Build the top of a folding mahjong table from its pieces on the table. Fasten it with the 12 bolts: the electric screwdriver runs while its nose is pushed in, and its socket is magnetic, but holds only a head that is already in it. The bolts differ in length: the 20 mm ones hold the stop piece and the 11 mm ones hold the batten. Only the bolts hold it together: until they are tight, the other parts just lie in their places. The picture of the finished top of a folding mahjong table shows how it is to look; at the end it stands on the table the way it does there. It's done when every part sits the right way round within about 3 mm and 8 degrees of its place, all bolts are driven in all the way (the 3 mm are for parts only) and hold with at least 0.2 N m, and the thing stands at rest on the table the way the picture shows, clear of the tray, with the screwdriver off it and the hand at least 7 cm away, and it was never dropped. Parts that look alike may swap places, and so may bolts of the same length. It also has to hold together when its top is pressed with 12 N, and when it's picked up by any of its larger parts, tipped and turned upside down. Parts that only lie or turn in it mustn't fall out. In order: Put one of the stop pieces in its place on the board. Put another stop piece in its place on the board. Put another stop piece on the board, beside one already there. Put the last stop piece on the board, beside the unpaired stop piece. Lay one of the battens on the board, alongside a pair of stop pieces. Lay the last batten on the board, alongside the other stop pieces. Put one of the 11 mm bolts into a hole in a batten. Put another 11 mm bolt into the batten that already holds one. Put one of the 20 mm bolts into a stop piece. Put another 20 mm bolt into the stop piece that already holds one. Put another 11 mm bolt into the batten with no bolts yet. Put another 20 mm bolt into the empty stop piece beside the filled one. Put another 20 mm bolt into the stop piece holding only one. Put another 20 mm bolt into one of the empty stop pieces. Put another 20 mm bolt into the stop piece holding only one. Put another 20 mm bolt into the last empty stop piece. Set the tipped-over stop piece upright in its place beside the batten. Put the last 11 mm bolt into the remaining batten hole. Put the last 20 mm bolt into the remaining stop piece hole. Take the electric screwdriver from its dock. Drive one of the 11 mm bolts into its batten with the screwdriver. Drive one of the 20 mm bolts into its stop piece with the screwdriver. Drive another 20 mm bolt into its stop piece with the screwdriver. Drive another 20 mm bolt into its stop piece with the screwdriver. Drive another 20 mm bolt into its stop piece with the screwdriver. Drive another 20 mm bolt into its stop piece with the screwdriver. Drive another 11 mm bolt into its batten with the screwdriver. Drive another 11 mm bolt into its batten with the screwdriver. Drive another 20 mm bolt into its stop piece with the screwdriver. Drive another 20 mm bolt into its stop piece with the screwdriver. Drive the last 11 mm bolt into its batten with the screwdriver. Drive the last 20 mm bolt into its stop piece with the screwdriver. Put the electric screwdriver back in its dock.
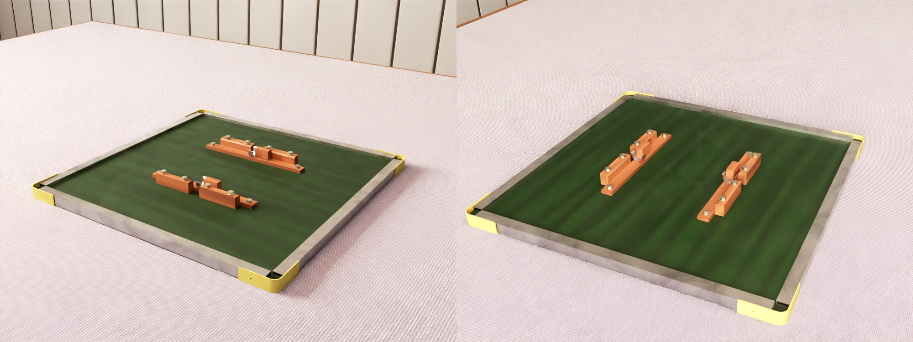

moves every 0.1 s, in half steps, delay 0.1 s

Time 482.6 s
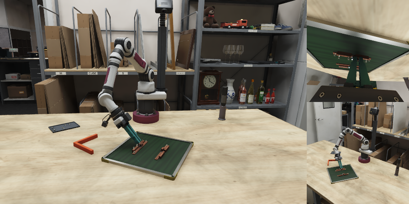C514 R486604470561578487522499598006

hold
hold
hold
hold
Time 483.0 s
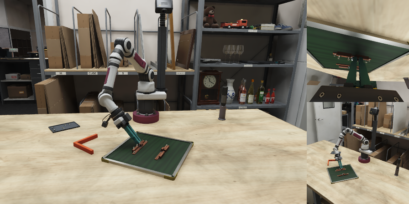C514 R486605470561578487522499598006

hold
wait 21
R500500500500500500514
R500500500500500500505
hold
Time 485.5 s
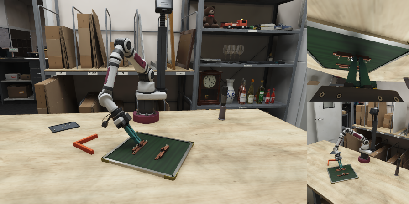C514 R486605470561578487522499598009

hold
hold
hold
R500498500
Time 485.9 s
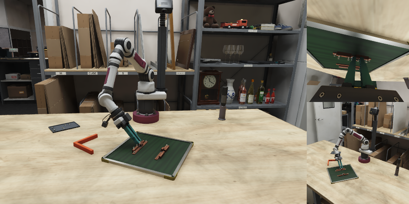C514 R486605470561578487522499598011

R498484501501500502500
R492470501504502507500
R466464501510508516500
R437468502515512527500
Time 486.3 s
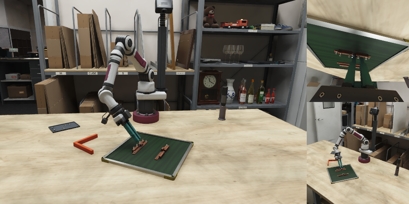C514 R485601470558580488523498597011

R415476503520514533500
R401482506522514535500
R397488507522514535500
R394490511522514535500
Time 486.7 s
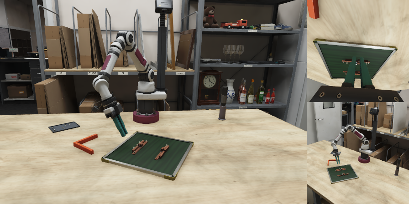C514 R467596471539592495534491594011

R393494515520514535500
R394496517520512535500
R394498519520512533500
R395498521519512532500
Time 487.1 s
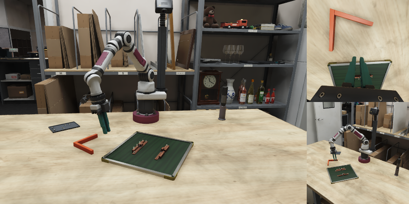C514 R446594474517598506545487588011

R394500525519512532500
R395500527519512532500
R394502531517512532500
R398504535517512532500
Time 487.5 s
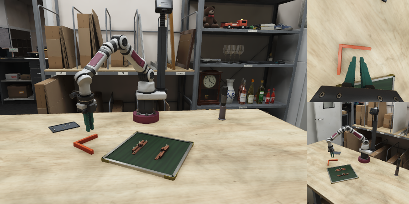C514 R425594479498598518556486582011

R398504536517512530500
R400506540518512530500
R402508546518510530500
R404508547517510530500
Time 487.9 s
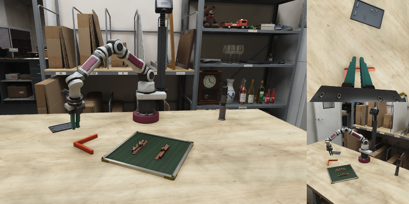C514 R405595487481593531565488575011

R403510552516510528500
R406512553516510528500
R414514552515510527500
R422514550515508527500
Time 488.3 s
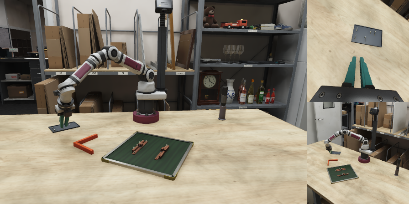C514 R386597498467584543572493569011

R434516543514508523500
R445520538513508521500
R459522529510506518500
R473522520509504514500
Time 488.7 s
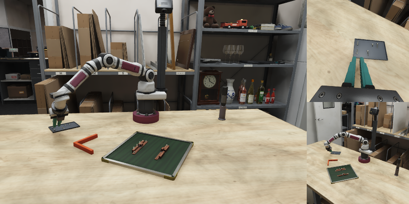C514 R373600506459575553577498563011

R486516509505502509500
hold
hold
hold
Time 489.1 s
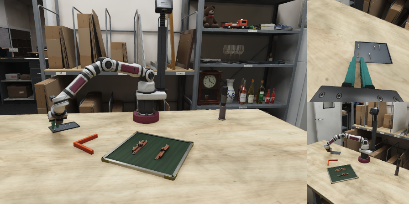C514 R371603508456571555578500562011

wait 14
R499500503
R492504509
R487508517
R484512522
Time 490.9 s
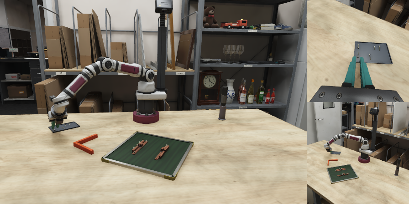C514 R370603509456571555578500562011

R486514522
R491514516
R496514508
hold
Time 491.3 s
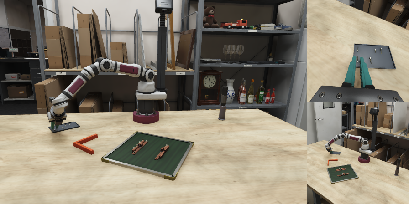C514 R368606513456571555578500562011

hold
R503500501
R503502503
R503502503
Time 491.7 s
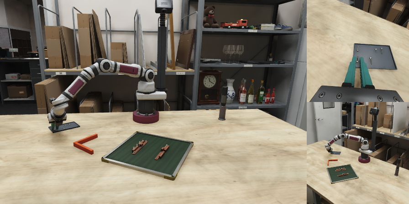C514 R368607513456571555578500562011

R501504502
R500506500
R500508500500500500489
hold
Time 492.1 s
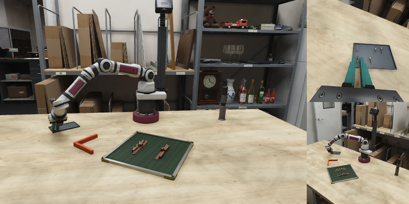C514 R368608513456571555578500562011

hold
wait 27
R500500500
R503484497499498498500
R508466493496498495500
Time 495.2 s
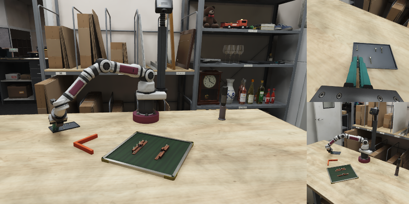C514 R368608513456571555578500562006

R526456477492496490500
R547458459489496485500
R565464442487494479500
R577470434484494478500
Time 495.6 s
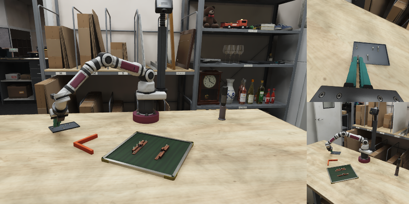C514 R373601509459576550576499565006

R584476431484494478500
R587480433484494478500
R588482436483494476500
R591484438483494476500
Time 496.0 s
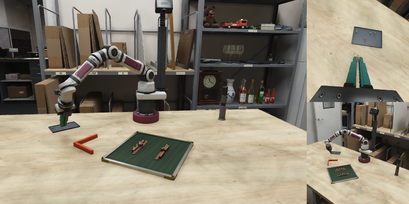C514 R389595495468586540572495569006

R591486440483494476500
R591488440483492476500
R592490441483492476500
R593492443483494476500
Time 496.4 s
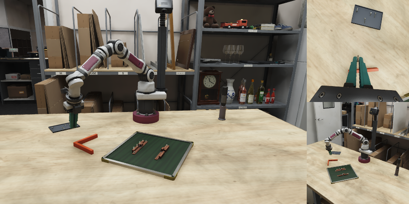C514 R408592483480594528568493573006

R596494447483494476500
R597494448483492476500
R597494450483492474500
R598496452483492474500
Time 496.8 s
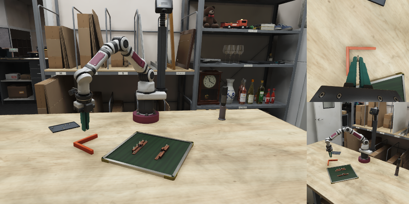C514 R427591472493598517562491578006

R600496453481492475500
R602498457481492475500
R602502459483494476500
R601502462483494476500
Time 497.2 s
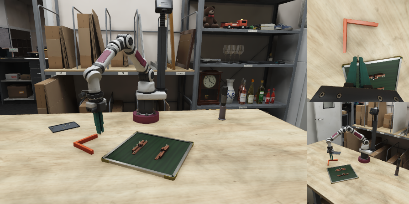C514 R447590462509600504556491582006

R602504464481492475500
R602504464481492475500
R602506465483492474500
R603506467483492474500
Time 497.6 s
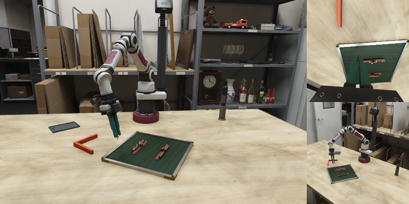C514 R467591455524597493551493586006

R604508469482492477500
R604510471482492477500
R601514474483494476500
R594516479483494476500
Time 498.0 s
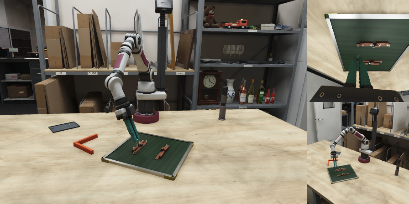C514 R488592448539591484545496589006

R581518483485494480500
R568518488485494482500
R550520492489496485500
R534522495491496486500
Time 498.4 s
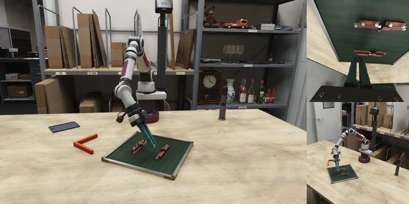C514 R505596445552582477540500591006

R518514498
R506506500
hold
hold
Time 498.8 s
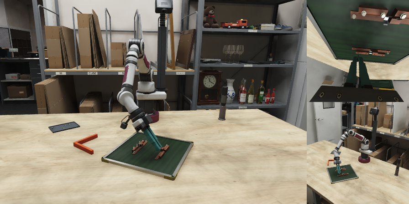C514 R509599444557578475539501592006

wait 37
R499502498
R501504497
R501508497
R502508499
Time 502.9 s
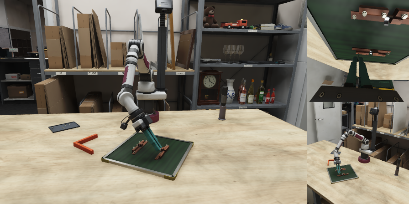C514 R509599444557578475539501592006

R500508500
R500506500
R500506500
R500506500
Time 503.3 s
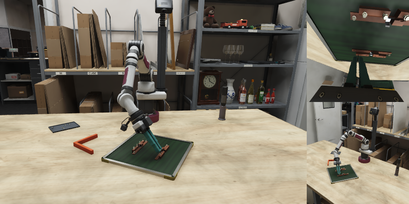C514 R510601444557578475539501592006

hold
R500504500
hold
hold
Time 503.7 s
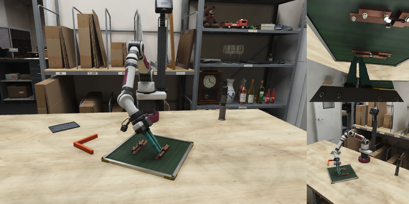C514 R510602444558578475539501592006

hold
hold
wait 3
R500502500
hold
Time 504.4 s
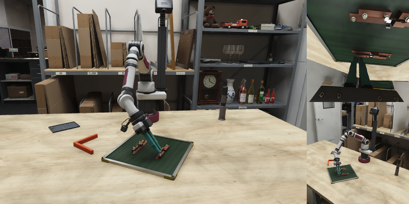C514 R510602444557578475539501592006

R499502498
hold
hold
hold
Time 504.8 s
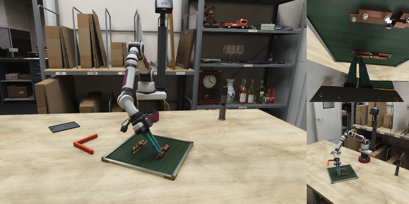C514 R510602443558578475539501592006

hold
R500504500
R500508500
R500510500
R500510500
hold
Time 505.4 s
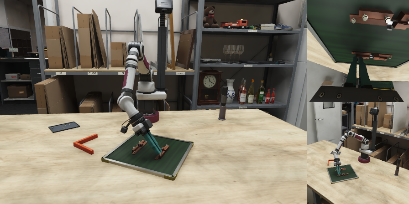C514 R510604444558578475539501592006

hold
hold
hold
hold
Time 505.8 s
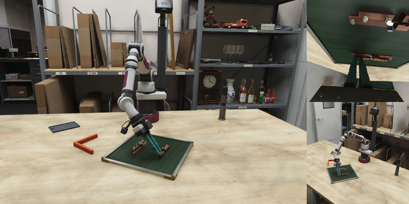C514 R510604444557578475539501592006

hold
hold
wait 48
R500500500500500500515
R500500500500500500505
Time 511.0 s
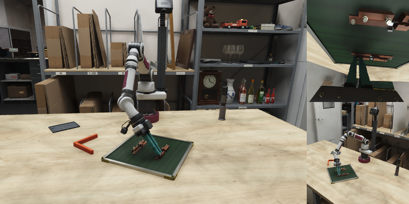C514 R510604444557578475539501592006

hold
hold
hold
hold
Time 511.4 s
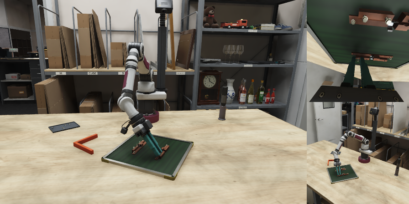C514 R510604444557578475539501592011

R496492501
R492474501501500504500
R474464505505502509500
R446468510511506515500
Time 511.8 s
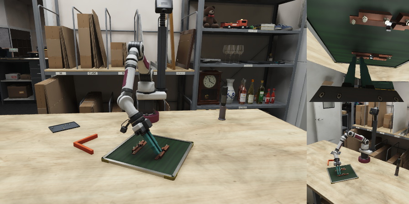C514 R509602444557578475539501592011

R418476515515508520500
R403480518518508523500
R395484521518506523500
R391490526518506523500
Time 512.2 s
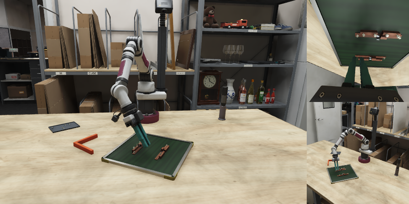C514 R494596446545587480543498590011

R389492529517506524500
R391494533517508524500
R394496536517508526500
R395496538519508525500
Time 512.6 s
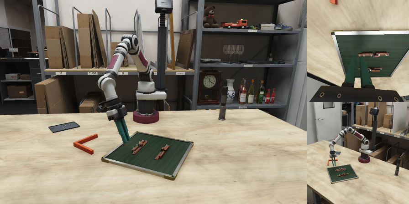C514 R472594452531595489548495588011

R395496540519506525500
R396496542518506523500
R396498542517506524500
R396500543517508526500
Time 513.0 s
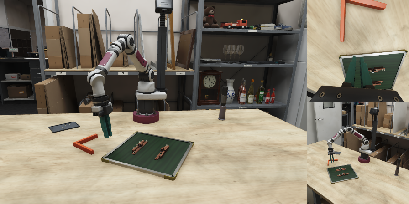C514 R451593460515599500553492584011

R398502547519508525500
R398504547519508525500
R400504548517506524500
R399502551517506524500
